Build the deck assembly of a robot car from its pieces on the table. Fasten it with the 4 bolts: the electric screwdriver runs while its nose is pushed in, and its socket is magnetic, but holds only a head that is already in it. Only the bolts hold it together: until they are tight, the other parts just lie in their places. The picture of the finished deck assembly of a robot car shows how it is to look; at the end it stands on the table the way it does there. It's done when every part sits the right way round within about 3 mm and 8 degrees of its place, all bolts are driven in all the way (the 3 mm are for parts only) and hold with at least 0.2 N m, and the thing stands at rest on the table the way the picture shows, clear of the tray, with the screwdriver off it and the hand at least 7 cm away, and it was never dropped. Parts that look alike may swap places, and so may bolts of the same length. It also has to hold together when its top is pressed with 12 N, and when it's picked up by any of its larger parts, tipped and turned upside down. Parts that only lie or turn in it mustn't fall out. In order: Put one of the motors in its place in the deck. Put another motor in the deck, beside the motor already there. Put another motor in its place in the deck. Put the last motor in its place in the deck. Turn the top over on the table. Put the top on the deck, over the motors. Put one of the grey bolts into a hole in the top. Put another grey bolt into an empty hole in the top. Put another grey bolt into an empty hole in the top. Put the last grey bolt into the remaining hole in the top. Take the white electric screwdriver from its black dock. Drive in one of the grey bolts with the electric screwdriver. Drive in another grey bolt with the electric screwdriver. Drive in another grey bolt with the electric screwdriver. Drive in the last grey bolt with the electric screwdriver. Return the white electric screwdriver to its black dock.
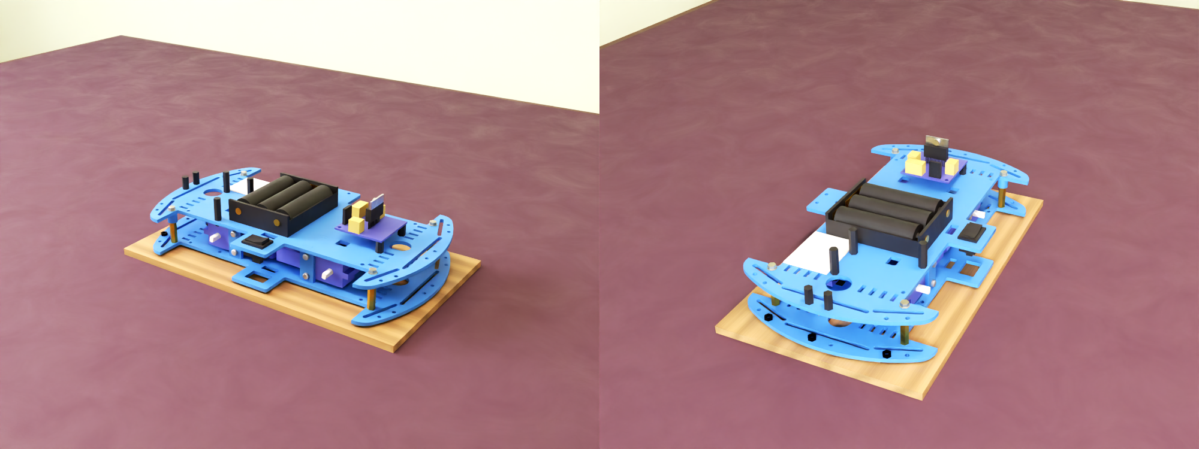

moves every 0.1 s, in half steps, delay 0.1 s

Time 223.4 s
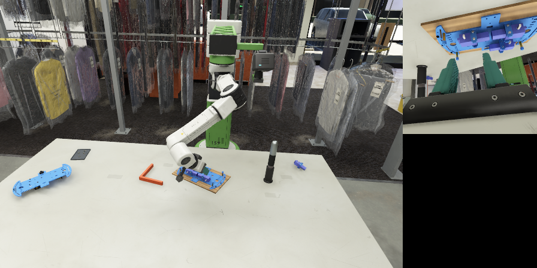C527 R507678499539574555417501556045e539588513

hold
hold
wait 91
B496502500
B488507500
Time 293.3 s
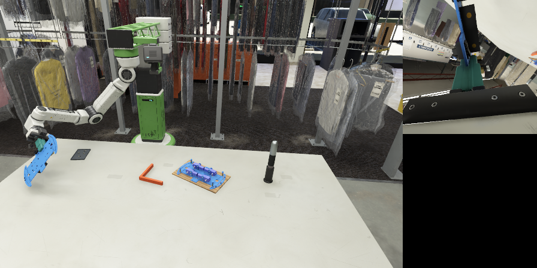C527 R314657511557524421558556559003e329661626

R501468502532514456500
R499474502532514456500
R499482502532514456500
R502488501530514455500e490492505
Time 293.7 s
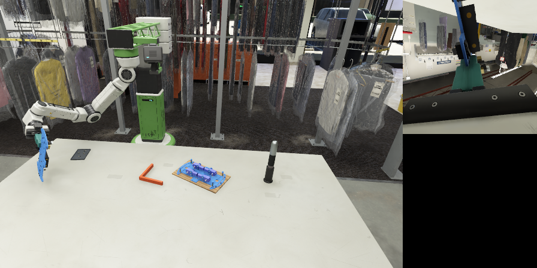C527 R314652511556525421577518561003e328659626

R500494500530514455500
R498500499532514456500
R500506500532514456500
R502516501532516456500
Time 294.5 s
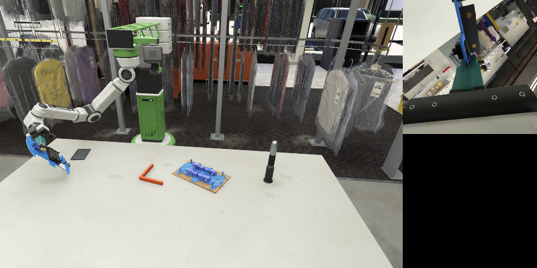C527 R314658511555528421574441532003e328660627

R501548498532516456500
R498550499532516456500
R500554500532516456500
R499558502532516457500
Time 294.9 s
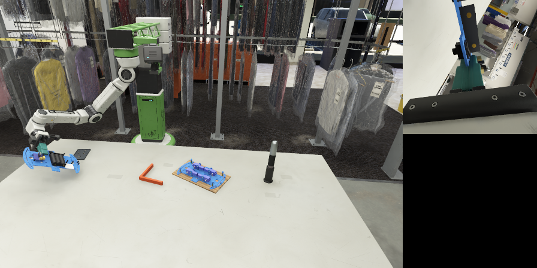C527 R314671511555529422549413503003e330661627

R499560502529516459500
R499558502528514463500
R500556500524512468500e503502497
R499552502518510474500
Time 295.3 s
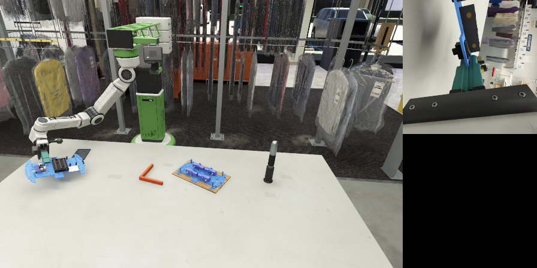C527 R313682511555530422527405483003e332663626

R499546504513508483500
R501536502509504490500
R502526501
R501518502501500498500
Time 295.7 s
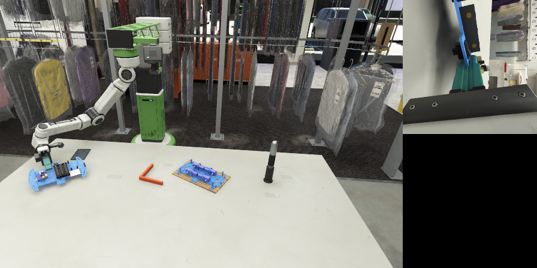C527 R313691511555531422518405475003e333664625

R499512502
hold
R500502500
hold
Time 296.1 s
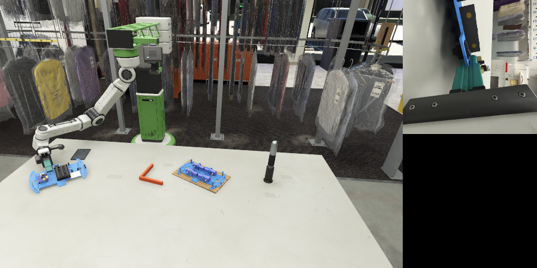C527 R313692511555531422518405475003e333664625

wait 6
R500498500500500500514
R500496500500500500507
R500498500502500501510
R499500502505500504500
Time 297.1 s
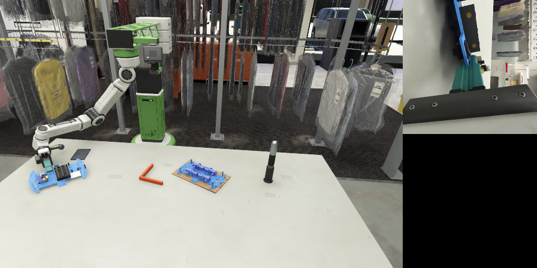C527 R313692511555532423518405474003e333664625

R499504502507500504515
R499506504508500507500
R496508505510500507500
R496508507512500508500
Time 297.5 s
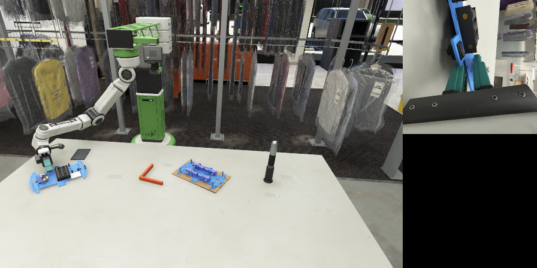C527 R313694512553539425523408468018e332663625

R494510506512500508500
R494510506508500507500
R496506507507500504500
R496504507505500504500
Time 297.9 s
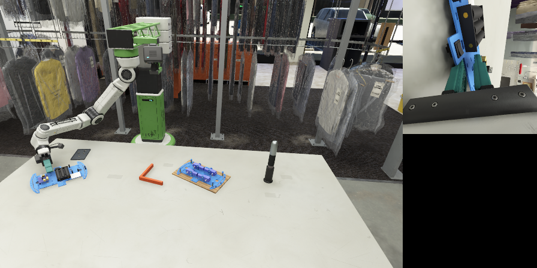C527 R312696513551547428527412462018e331663626

R496502505503500503500
R496502505e494496506
R496498507
R494496506
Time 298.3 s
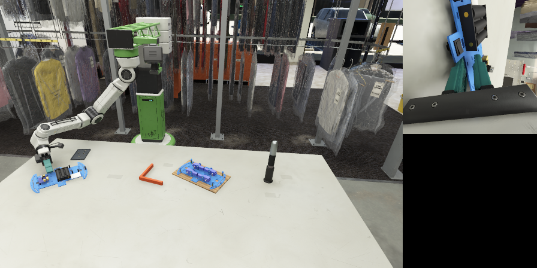C527 R311696514551549429528413460018e330662627

R493494508
R493492510
R492482512500500500505
R491468516
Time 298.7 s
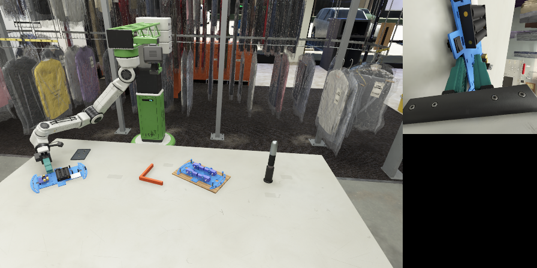C527 R310694516551549429528413460018e330662628

R488454519500500500513
R486444519
R490446514500500500516
R495460509
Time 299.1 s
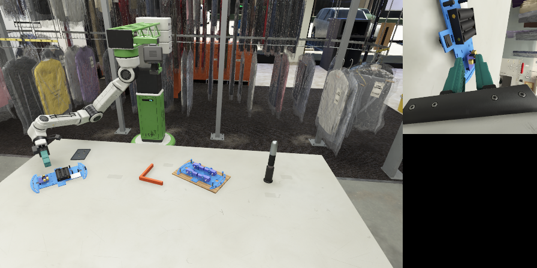C527 R307684520550549429528413460031e328660632

R499476504e491490508
R499490502
hold
hold
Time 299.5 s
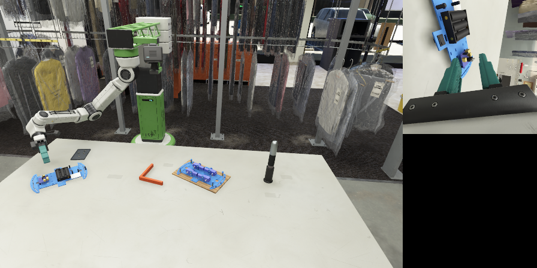C527 R307681521551549429528413460034e327659633

hold
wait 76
R502500501501498504500
R502500501503496509500
R504500499507494517500
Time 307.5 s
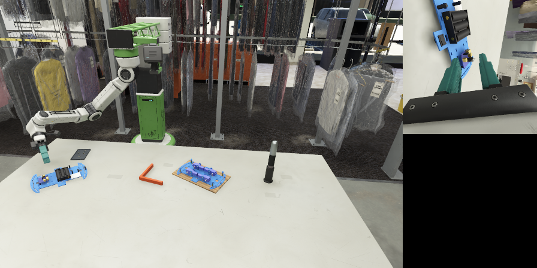C527 R307681521550551430532414460034e326658633

R506500500511490524508
R511500499517484534500
R513502500520480544513
R517500499522472551500e466460481
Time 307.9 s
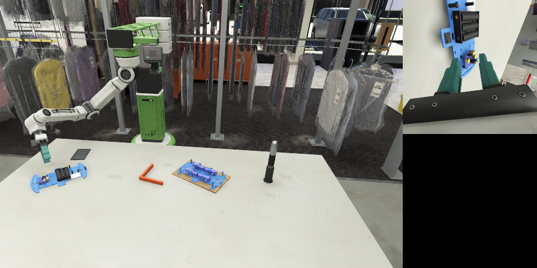C527 R309681521542570442555430456035e323654631

R517496499524464553518
R519494500526458552500
R521494498525452549507
R522490496522446544500e470438453
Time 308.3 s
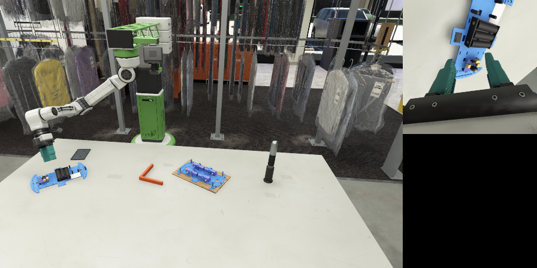C527 R313681520525591466588465469060e315643623

R525486495519442539505
R526486496515438534500
R529486494511436526503
R529490494506438521500e490462470
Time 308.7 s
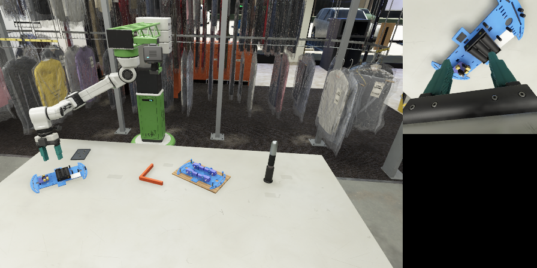C527 R318678519511598485599491510068e311632614

R528496492502442515500
R523504492499452510500
R521510494498460506500
R516514496497472503500
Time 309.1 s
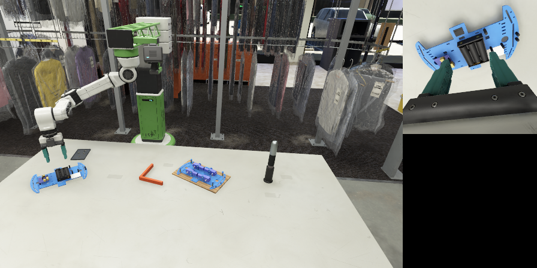C527 R324678518507599488589499546068e311629610

R509516497498482501500
R504516499498490499500
R502514501
R502510501
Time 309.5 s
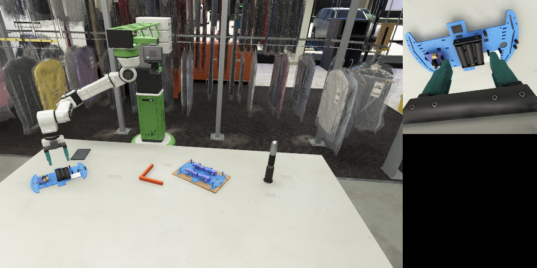C527 R325682518508599487584500554068e311630610

hold
R500502500
hold
hold
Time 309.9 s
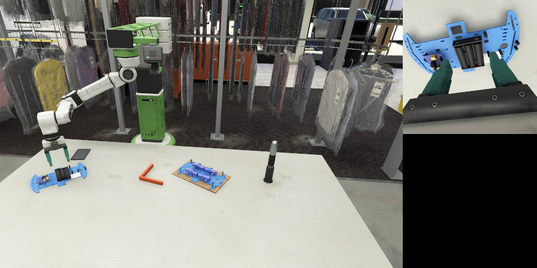C527 R325683517508599487584500554068e312631610

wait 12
R500504500
R500512500
R498520499
R498526499500498500500
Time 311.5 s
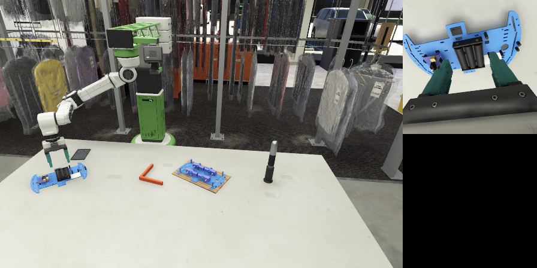C527 R325685517508599487584500554068e312632610

R498534499e504508501
R498536499
R501530498
R502526499
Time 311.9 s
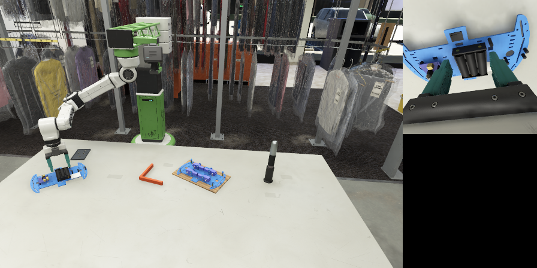C527 R325692517508599488584500554068e313634610

R502520499
R501516498
R502512499
R502508499
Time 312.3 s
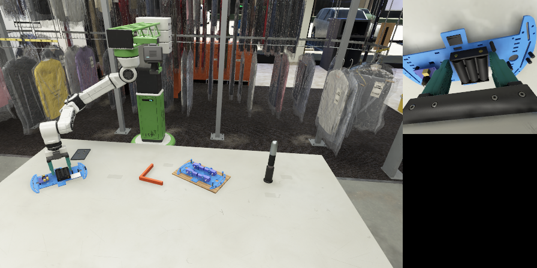C527 R325696517508599487584500554068e315636610

hold
hold
R500498500500500500477
hold
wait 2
